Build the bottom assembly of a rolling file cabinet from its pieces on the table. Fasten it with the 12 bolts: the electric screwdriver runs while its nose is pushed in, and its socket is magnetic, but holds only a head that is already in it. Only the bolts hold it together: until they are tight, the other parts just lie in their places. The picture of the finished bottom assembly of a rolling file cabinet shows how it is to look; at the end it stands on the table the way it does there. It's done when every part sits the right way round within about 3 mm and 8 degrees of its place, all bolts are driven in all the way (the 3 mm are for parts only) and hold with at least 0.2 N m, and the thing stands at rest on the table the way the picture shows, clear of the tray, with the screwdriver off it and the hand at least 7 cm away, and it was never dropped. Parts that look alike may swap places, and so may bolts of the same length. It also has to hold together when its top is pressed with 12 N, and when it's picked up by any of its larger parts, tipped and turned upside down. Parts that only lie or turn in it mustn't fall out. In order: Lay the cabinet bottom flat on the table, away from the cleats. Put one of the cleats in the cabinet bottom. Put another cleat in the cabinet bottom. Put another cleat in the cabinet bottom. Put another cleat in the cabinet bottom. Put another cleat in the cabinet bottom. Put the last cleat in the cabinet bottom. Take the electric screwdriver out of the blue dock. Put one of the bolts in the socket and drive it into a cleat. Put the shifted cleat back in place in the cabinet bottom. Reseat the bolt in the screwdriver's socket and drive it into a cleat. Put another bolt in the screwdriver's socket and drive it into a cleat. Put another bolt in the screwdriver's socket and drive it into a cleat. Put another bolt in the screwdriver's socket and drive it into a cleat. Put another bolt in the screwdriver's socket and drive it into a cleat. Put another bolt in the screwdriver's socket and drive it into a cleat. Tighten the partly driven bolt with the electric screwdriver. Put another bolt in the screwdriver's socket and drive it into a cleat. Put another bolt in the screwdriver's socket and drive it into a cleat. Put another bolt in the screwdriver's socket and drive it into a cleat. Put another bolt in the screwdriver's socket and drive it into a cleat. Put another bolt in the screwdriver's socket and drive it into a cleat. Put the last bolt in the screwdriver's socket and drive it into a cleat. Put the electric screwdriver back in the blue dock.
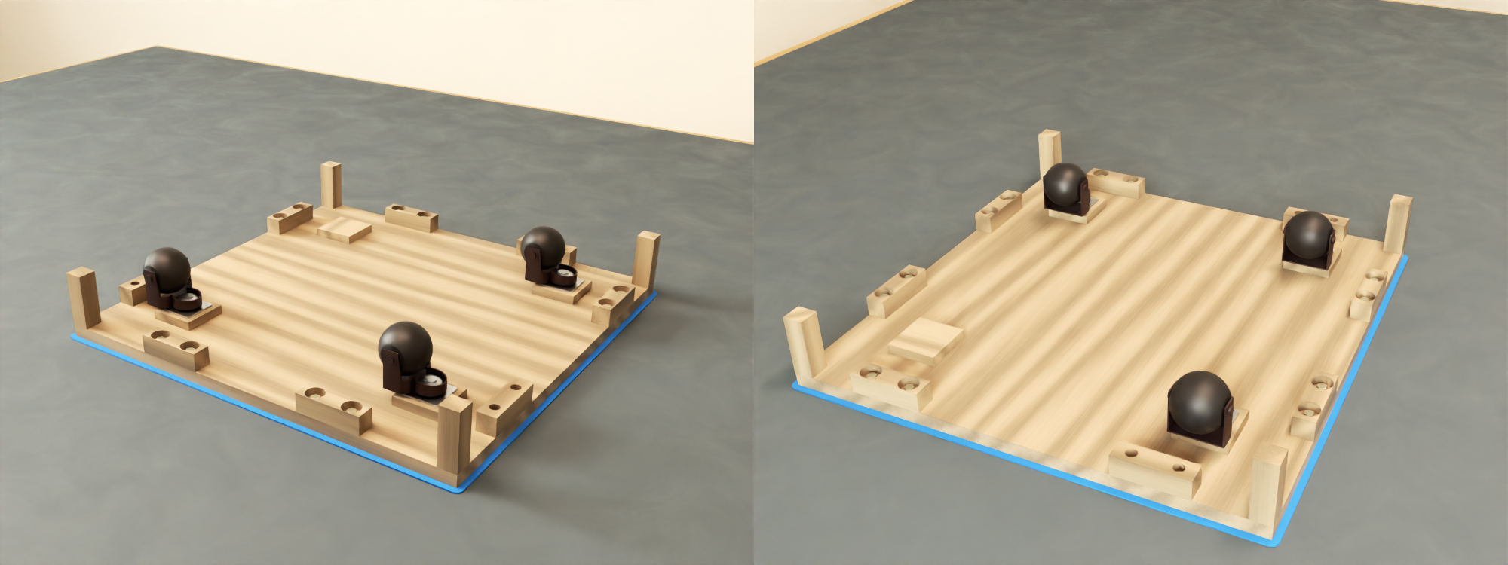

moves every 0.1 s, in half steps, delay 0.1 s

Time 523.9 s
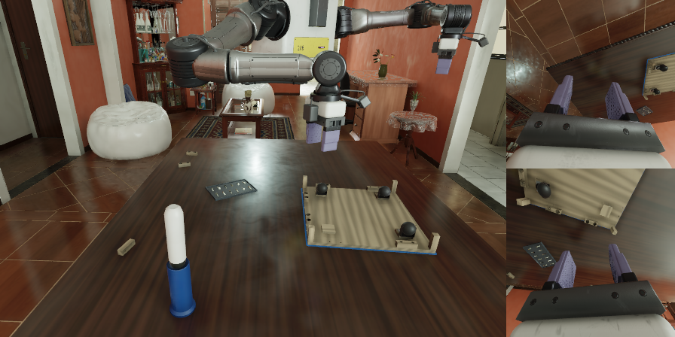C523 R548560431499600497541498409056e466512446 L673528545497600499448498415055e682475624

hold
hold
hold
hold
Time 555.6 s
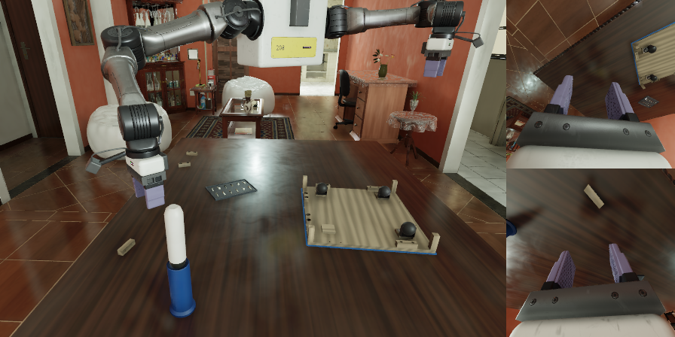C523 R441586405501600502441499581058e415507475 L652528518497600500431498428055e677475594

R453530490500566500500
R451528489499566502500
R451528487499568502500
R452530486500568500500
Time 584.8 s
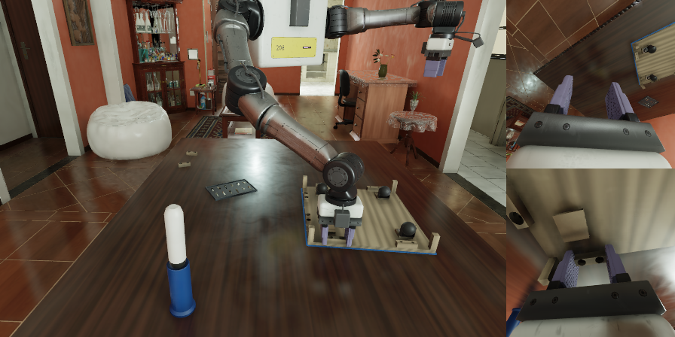C523 R555612407503600497600497491046e498531454 L652528518497600500431498428055e677475594

R501506503
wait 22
R501506503500500500514
R501506503500500500510
hold
hold
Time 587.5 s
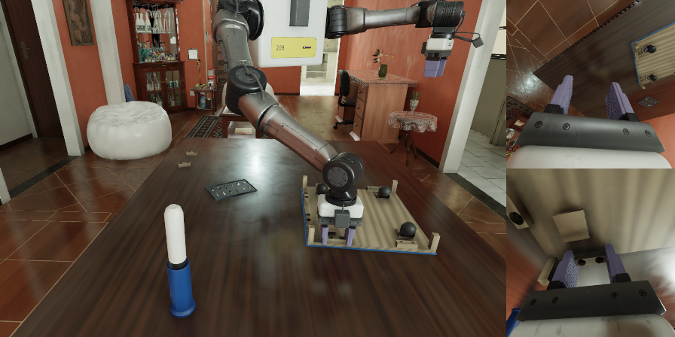C523 R555613408503600497600497491049e498531455 L652528518497600500431498428055e677475594

hold
hold
hold
hold
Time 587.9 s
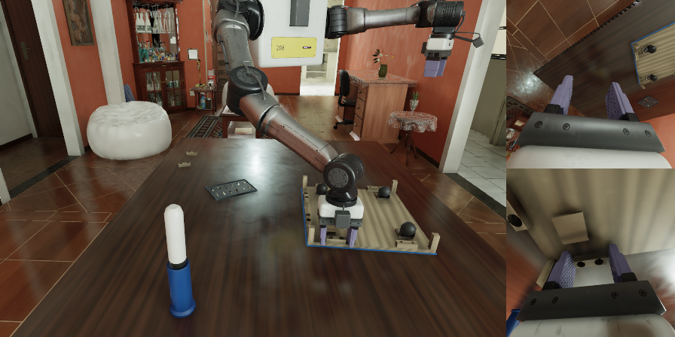C523 R555613408503600497600497491056e499531455 L652528518497600500431498428055e677475594

hold
hold
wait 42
R497496501
R498478499
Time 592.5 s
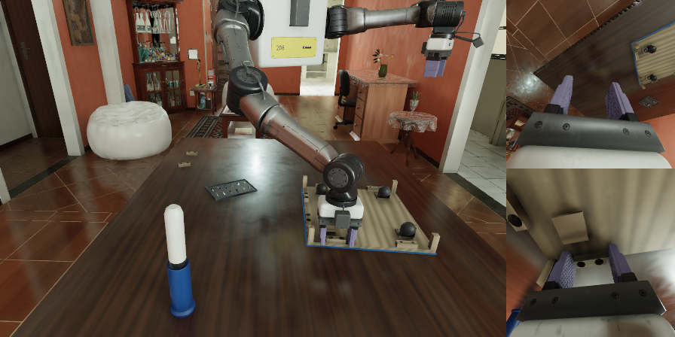C523 R555613408503600497600497491055e499531455 L652528518497600500431498428055e677475594

R497458497
R494438500500496500500
R486430510500490500500
R475438523500480500500
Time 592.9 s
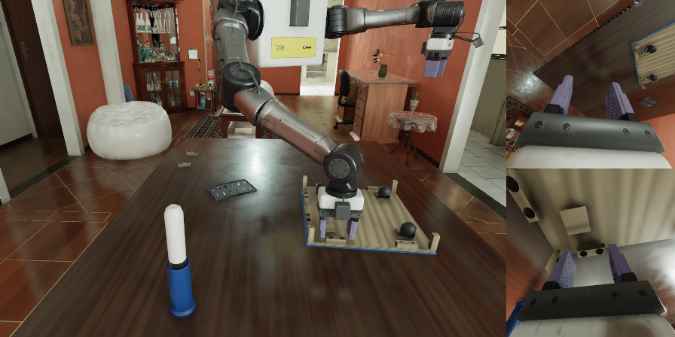C523 R554606408503600497600497492056e493527452 L652528518497600500431498428055e677475594

R466450533500472500500
R458456536502468501500
R455456537502466501500
R455458539502466501500
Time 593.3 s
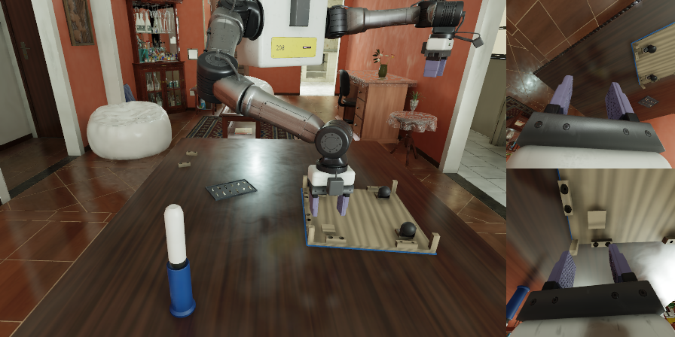C523 R547594414503600497600497509056e478521449 L652528518497600500431498428055e677475594

R459462539500468500500
R466470533500476500500
R475480523502484501500
R488492511502492501500
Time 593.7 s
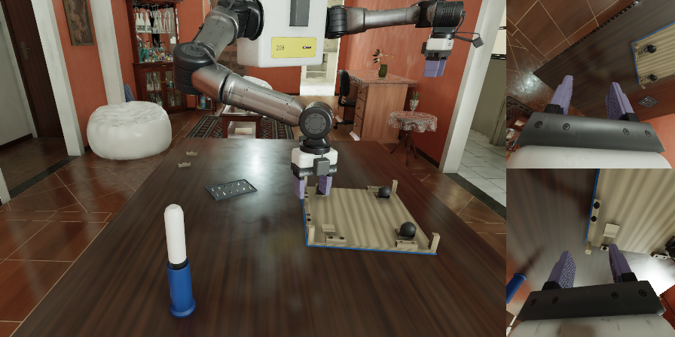C523 R538586421503600497595498530056e465516449 L652528518497600500431498428055e677475594

R497498503
hold
hold
hold
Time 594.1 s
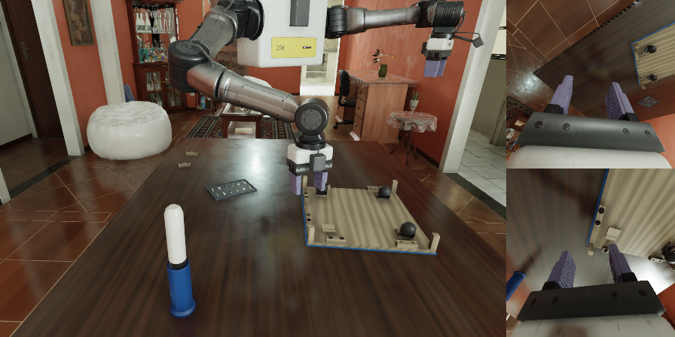C523 R537585422503600498594498534056e463516449 L652528518497600500431498428055e677475594

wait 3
B501501495
B502503487
B504505477
B505508468
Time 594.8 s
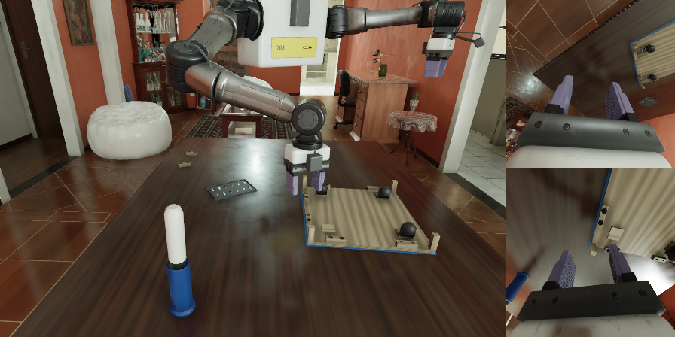C523 R534585422503600498595498531056e462516450 L651528515497600500429498429055e678475592

B506511459
B507513451
B508515443
B509517435
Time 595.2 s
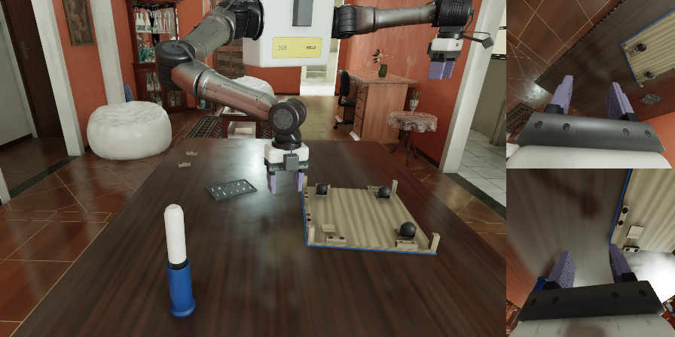C523 R521585423503600498598498520056e453516458 L648528501497600500421498438055e684475575

B509520429
B508523424
B508525420
B507526417
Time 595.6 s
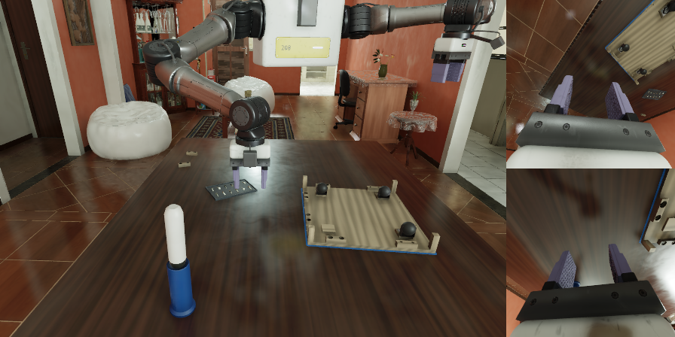C523 R499585429502600497600498499056e441516476 L640528479497600501410498456055e690475545

B506527415
B504528414
B502528413
B500528415
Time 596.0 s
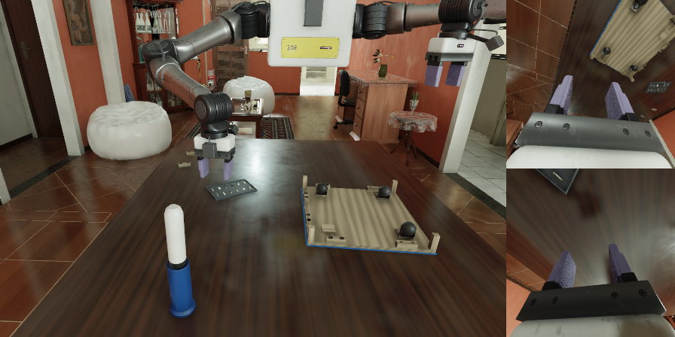C523 R477585443502600497597498475056e432516502 L626528458498600502402498479055e690475510

B499527417
B497526420
B496524424
B495522430
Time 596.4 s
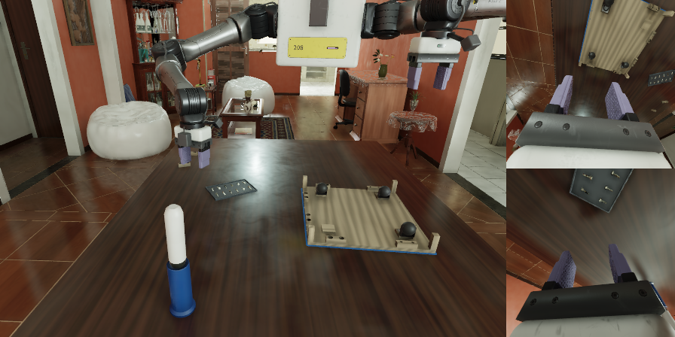C523 R460585465501600496588497453056e429516533 L608528444498600502400498502055e682475479

B495519437
B494516444
B495513452
B496511460
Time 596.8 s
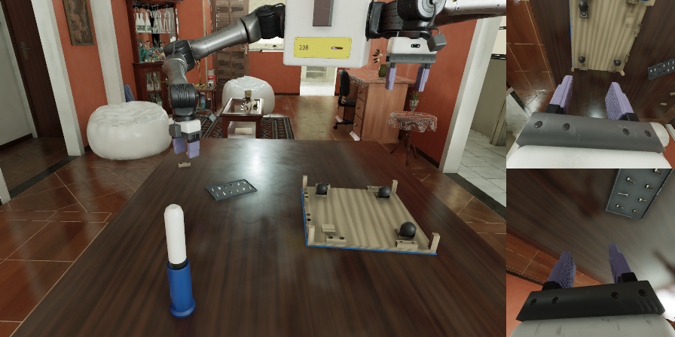C523 R450585485500600496578497438056e433516559 L592528439499600502402498520055e671475459

B496508469
B496505479
B498503488
hold
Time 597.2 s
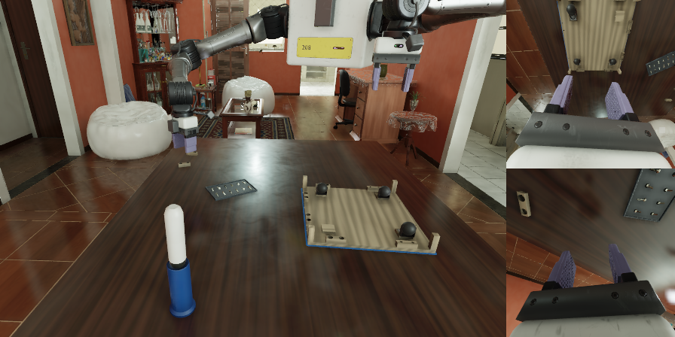C523 R447585496500600496573498432056e436516572 L585528438499600503404498528055e664475450

hold
hold
hold
hold
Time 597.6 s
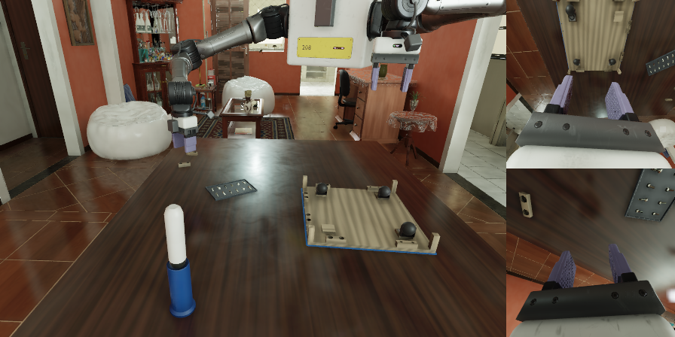C523 R447585496500600496573498432056e436516573 L585528438499600502404498528055e664475450

hold
hold
hold
hold
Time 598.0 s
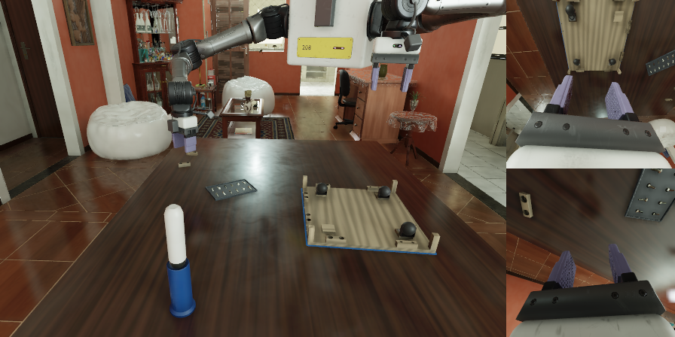C523 R447585496500600496573498432056e437516573 L585528438499600502404498528055e664475450

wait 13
R498500506500506500500
R496502518500520500500
R495504534500536500505
R494502549502552501500
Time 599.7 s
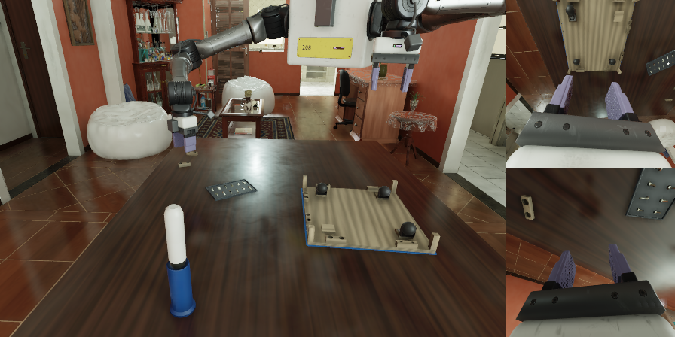C523 R447585497500600496569498428056e436516574 L585528438499600502404498528055e664475450

R491502556502560501500
R492504559500564500500
R492508559500566500497
R492508561500566500500
